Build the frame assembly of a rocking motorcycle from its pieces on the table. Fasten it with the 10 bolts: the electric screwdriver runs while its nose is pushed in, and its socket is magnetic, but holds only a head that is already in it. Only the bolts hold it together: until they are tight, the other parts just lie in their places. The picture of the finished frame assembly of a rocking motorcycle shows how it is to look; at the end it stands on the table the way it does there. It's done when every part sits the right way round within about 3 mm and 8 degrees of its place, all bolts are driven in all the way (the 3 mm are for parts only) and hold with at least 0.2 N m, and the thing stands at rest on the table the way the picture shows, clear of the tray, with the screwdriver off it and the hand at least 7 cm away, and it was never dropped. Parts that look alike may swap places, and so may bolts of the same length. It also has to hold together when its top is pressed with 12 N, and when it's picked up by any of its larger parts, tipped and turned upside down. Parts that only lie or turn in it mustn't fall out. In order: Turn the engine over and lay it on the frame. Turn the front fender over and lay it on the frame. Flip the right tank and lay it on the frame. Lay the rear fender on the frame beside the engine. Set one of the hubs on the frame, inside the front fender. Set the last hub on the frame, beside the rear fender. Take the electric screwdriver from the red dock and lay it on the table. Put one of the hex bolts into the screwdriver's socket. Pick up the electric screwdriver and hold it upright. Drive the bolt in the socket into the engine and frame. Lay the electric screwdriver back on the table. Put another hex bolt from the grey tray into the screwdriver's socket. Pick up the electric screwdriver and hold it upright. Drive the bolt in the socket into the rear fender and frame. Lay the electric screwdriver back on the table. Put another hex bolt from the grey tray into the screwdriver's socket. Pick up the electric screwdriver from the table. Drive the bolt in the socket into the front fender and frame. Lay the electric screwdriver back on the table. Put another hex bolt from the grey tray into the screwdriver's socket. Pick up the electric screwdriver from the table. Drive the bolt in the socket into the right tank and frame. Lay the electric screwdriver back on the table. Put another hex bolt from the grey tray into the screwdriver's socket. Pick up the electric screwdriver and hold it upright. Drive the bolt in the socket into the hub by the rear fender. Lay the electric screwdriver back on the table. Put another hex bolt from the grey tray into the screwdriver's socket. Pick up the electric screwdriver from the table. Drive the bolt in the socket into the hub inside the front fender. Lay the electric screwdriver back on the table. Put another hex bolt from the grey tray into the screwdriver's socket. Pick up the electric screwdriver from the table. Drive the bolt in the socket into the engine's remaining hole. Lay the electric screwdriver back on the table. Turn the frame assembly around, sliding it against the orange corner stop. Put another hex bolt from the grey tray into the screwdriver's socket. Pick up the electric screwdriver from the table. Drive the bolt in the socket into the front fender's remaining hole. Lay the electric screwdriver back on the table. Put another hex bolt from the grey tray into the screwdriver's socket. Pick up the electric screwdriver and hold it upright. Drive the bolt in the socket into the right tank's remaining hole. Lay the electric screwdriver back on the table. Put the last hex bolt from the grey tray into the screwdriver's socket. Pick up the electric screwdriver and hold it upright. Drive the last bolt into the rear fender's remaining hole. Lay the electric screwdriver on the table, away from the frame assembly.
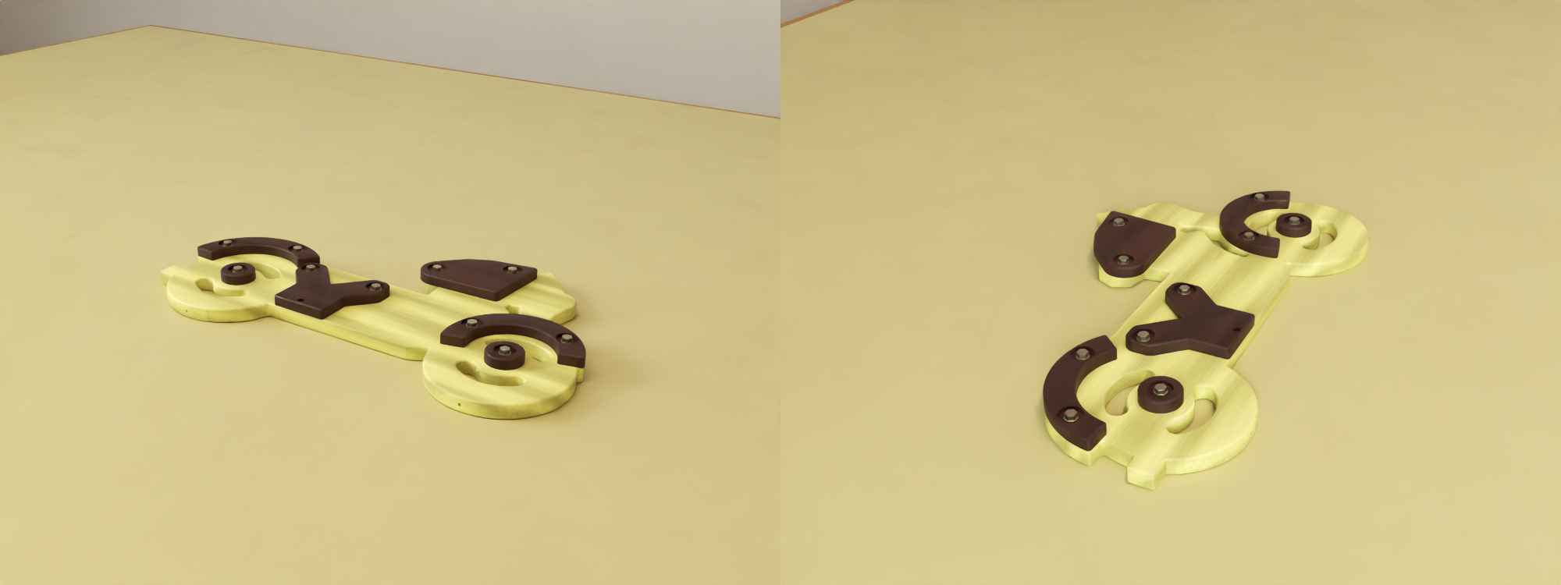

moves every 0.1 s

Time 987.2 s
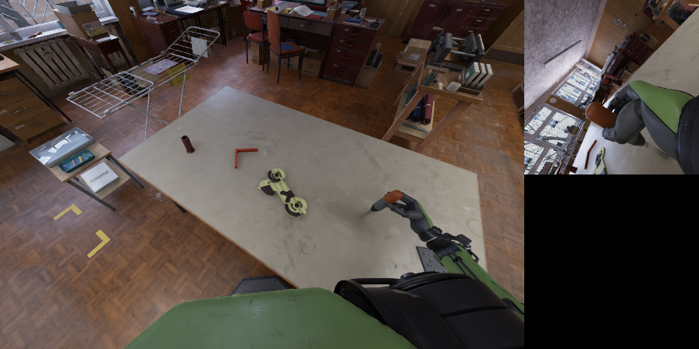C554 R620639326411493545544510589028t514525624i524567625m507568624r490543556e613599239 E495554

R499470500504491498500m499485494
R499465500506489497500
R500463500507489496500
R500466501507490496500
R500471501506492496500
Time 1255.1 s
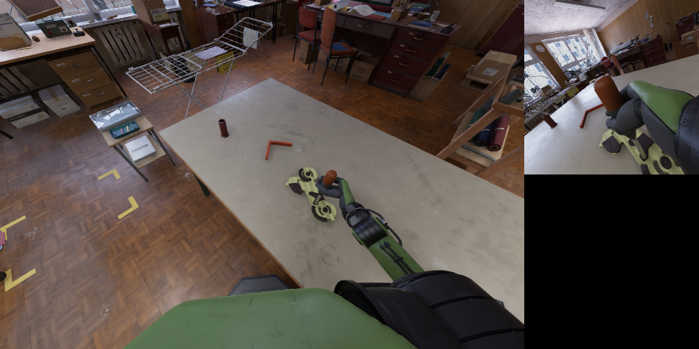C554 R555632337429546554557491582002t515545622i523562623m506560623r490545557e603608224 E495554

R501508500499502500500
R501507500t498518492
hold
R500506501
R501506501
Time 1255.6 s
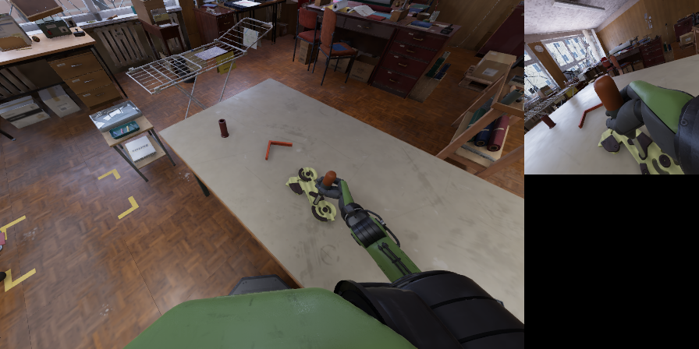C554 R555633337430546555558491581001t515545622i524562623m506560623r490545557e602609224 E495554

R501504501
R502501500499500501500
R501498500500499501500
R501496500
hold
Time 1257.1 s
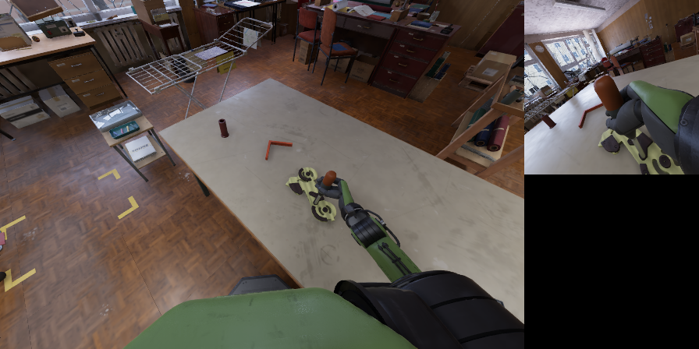C554 R555633337430546555557491581001t515545622i523562623m506560623r490545557e602609224 E495554

R501501500499500501500
R501498500
R500497500500499500500t497518492
R500498500
hold
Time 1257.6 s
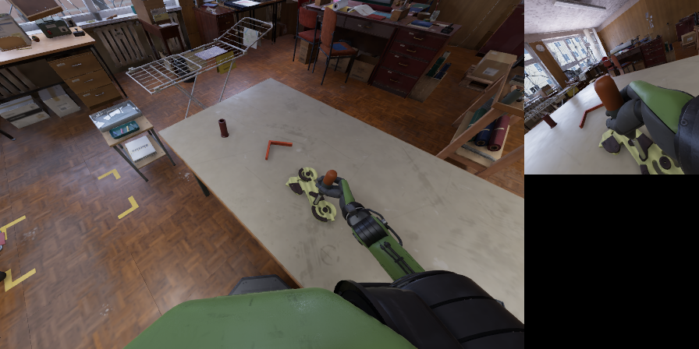C554 R555632337429546554557491582002t515545622i523562623m506560623r490545557e603608224 E495554

R500501500
R500504500500501500500
R500507500
R500509500499502500500
hold
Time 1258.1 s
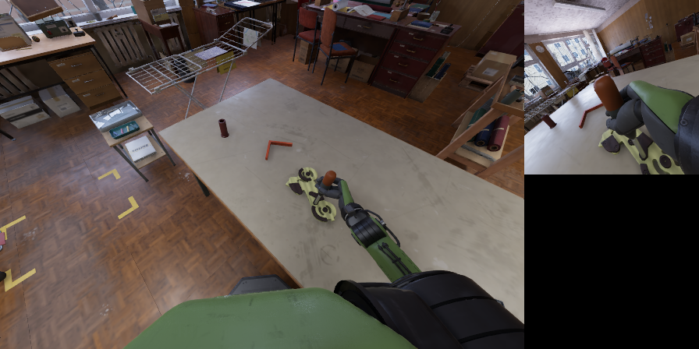C554 R555633337430546555557491581002t514544622i523562623m506560623r490545558e602609224 E495554

hold
hold
Ri499496499
R502504500499500501500
R502501500
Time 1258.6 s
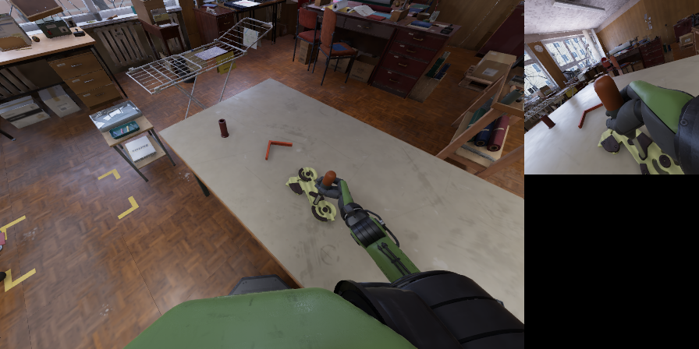C554 R555633337430546555558491581002t515545622i523562623m506560623r490545557e602609224 E495554

R501498500500499501500
R501496500
hold
R500499500
R500501500
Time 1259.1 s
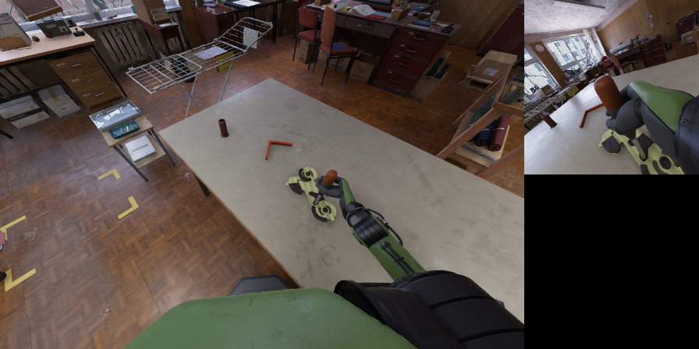C554 R555632337429546554557492582002t515545622i523562623m506560623r490545557e604607224 E495554

R500504500500501500500
R500507500
R500509500
R500507500499501500500
hold
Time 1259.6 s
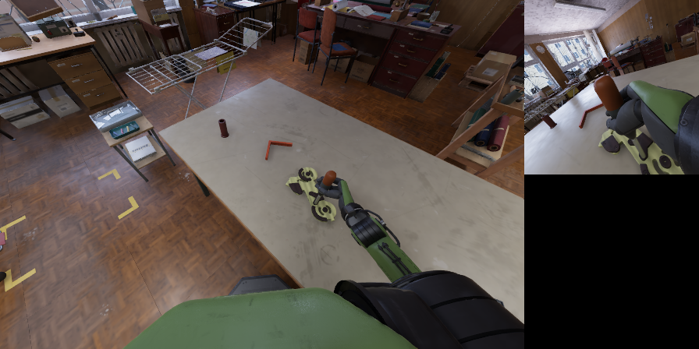C554 R555633337430546555557491581002t515545622i523562623m506560623r490545557e602609224 E495554

hold
R501506501
hold
hold
hold
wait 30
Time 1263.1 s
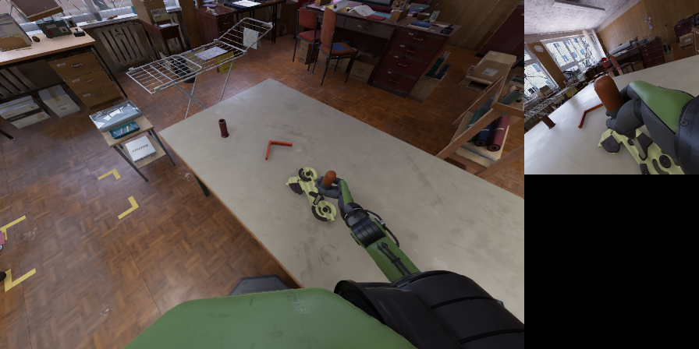C554 R555633338430546555558490581002t515545622i523562623m506560623r490545557e601610224 E495554

R501505501499501501500
R501503501
R501501502498502501500
R501499502498502501500t497519491
R500499503498503500500
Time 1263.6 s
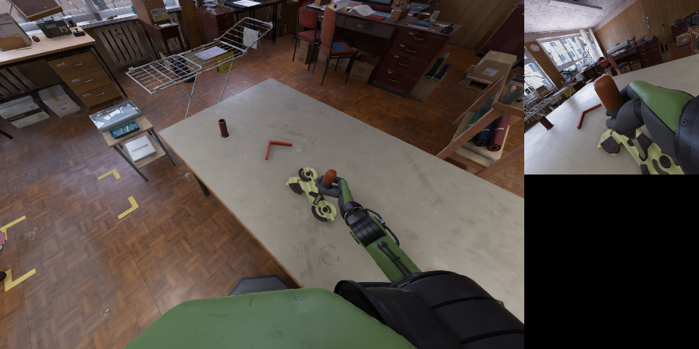C554 R555632338431547556559492580002t515545622i523562623m506560623r490545557e601610224 E495554

R499501504498504499500
R498502504498505498500
R497502504497505498500t497518492
R497502504497505498500
R497502505497504497500
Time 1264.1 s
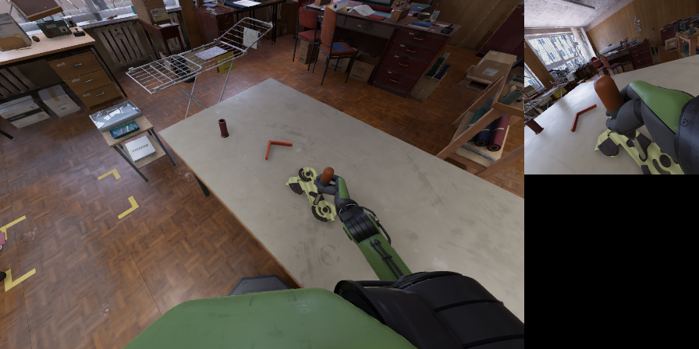C554 R554632340438552559566493575002t515545622i523562623m506560623r490545557e595615225 E495554

R496502505497504496500t497519491
R495502506496504496500
R495503506496504496500
R495503506496503496500t497518492
R495503506495502496500
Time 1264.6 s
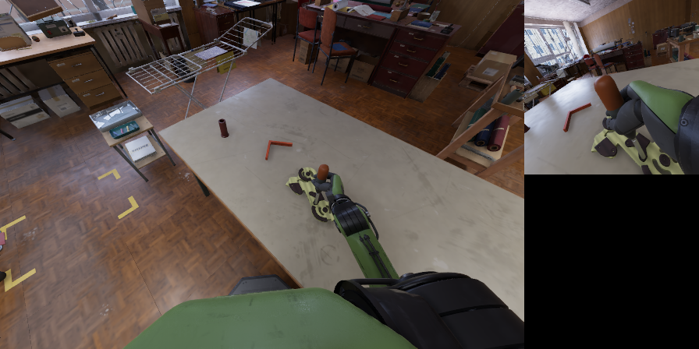C554 R552633343446560559570493572002t515545622i523562623m506560623r490545557e586622229 E495554

R494503507495502495500
R494504507495501495500t497519491
R494504507495500495500
R494504507495500495500
R494504506495500496500t497518492
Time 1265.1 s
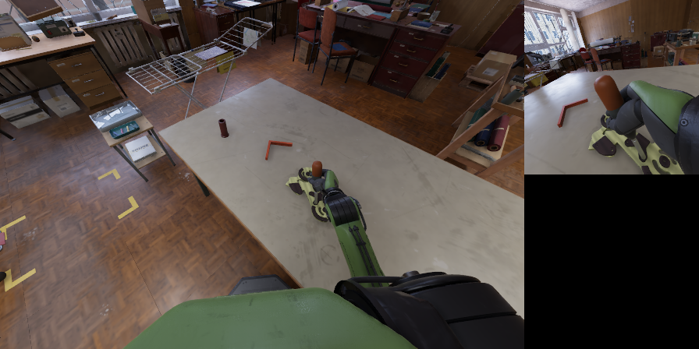C554 R549634346452569554570493571002t515545622i523562623m506560623r490545557e575627235 E495554

R495504506495499496500t496518492
R495504506495499496500
R495504505495499496500t497519491
R495504504495498496500
R495504504495498497500
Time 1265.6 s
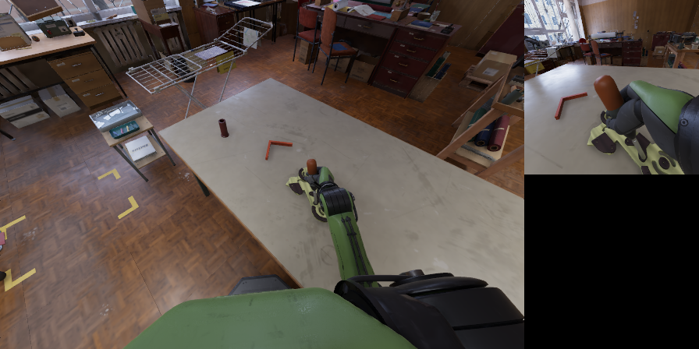C554 R546636348456577546567494574002t515545622i523562623m506560623r490545557e568630241 E495554

R496504504496498497500t496518492
R497499503497499498500
R497493502
R497486502t497519491
R496481504
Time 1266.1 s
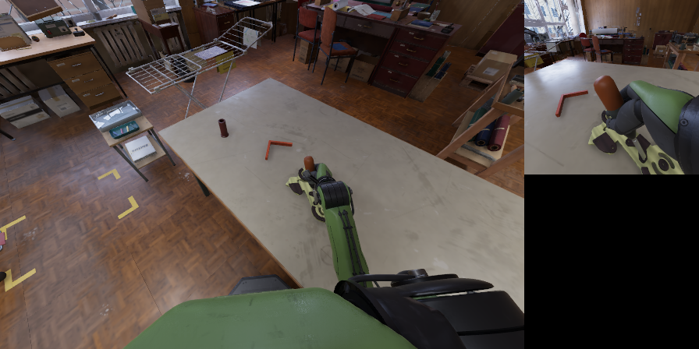C554 R545634350458580542566496575002t514545622i523562623m506560623r490545557e564631246 E495554

R495484504
R497491503m500492495
hold
hold
Rm499492496
